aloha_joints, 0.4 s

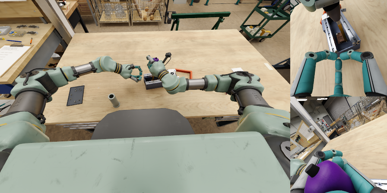R joints 63 38 -96 119 -15 -67 -88, 579 -43 185, 89 46 -2, 18 -39 -91, 11, tips 0 3 136, -13 -8 57, 19 -13 85. L joints 68 35 -89 90 -78 40 -146, 537 3 69, 10 -81 -58, -98 -17 7, 8, tips 0 12 133, 10 -6 133, -10 -6 132. Torso joints 322. Base. Camera 92 -3 579, 49 -2 -87, -5 -100 0
[1.195, 0.615, -1.547, 1.568, -1.366, 0.700, -2.555, 0.05, 0.000, 0.012, 0.133, 0.010, -0.006, 0.133, -0.010, -0.006, 0.132, 1.108, 0.667, -1.670, 2.082, -0.262, -1.177, -1.527, 0.08, 0.000, 0.003, 0.136, -0.013, -0.008, 0.057, 0.019, -0.013, 0.085, 0.322, 0.000, 0.000, 0.000]

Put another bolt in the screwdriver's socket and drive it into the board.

[1.196, 0.615, -1.547, 1.569, -1.366, 0.699, -2.555, 0.05, 0.000, 0.011, 0.133, 0.010, -0.005, 0.133, -0.010, -0.006, 0.132, 1.098, 0.651, -1.653, 2.092, -0.219, -1.238, -1.540, 0.00, 0.000, 0.006, 0.134, 0.015, 0.013, 0.021, -0.021, 0.000, 0.022, 0.322, 0.000, 0.000, 0.000]
